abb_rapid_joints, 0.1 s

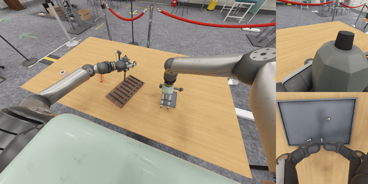R joints 99 1 -127 77 -63 14 -18, 561 -44 23, 1 -13 -99, -100 -7 0, 5, tips 0 -13 129, 23 102 129, 0 11 130, -23 102 129. L joints 12 59 -18 107 -21 4 151, 650 253 204, 77 -61 -19, -61 -79 6, 0, tips 0 4 140, 23 33 49, 0 18 74, -23 33 49. Torso joints 685. Base. Head 20 55. Camera 123 28 641, 54 20 -82, 35 -94 0
T_ROB_R: MoveAbsJ [98.7,0.7,-126.9,76.8,-62.6,14.3,-17.6], vmax, fine, tool0;
T_ROB_R: g_MoveTo 5.4;
T_ROB_R: Set_thumb [0.0,-12.6,129.0];
T_ROB_R: Set_index [23.0,102.2,129.3];
T_ROB_R: Set_middle [0.0,10.6,130.4];
T_ROB_R: Set_ring [-23.0,102.5,129.4];
T_ROB_L: MoveAbsJ [11.6,58.5,-18.1,107.2,-21.0,3.9,150.9], vmax, fine, tool0;
T_ROB_L: g_MoveTo 0.0;
T_ROB_L: Set_thumb [0.0,4.0,139.5];
T_ROB_L: Set_index [23.0,33.0,49.2];
T_ROB_L: Set_middle [0.0,17.6,74.3];
T_ROB_L: Set_ring [-23.0,33.4,48.8];
Set_torso [684.9];
Set_base [0.0,0.0,0.0];
Set_head [20.3,54.9];

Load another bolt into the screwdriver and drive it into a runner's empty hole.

T_ROB_R: MoveAbsJ [98.8,0.8,-126.9,76.9,-62.6,14.3,-17.5], vmax, fine, tool0;
T_ROB_R: g_MoveTo 5.6;
T_ROB_R: Set_thumb [0.0,-12.1,129.1];
T_ROB_R: Set_index [23.0,101.8,129.7];
T_ROB_R: Set_middle [0.0,10.7,130.3];
T_ROB_R: Set_ring [-23.0,102.0,130.0];
T_ROB_L: MoveAbsJ [10.5,56.5,-15.1,99.0,-19.0,6.4,158.7], vmax, fine, tool0;
T_ROB_L: Set_thumb [0.0,-3.3,137.1];
T_ROB_L: Set_index [18.0,-12.0,21.3];
T_ROB_L: Set_middle [5.0,-11.4,21.2];
T_ROB_L: Set_ring [-18.0,-13.6,19.9];
Set_base [-0.1,0.2,0.0];
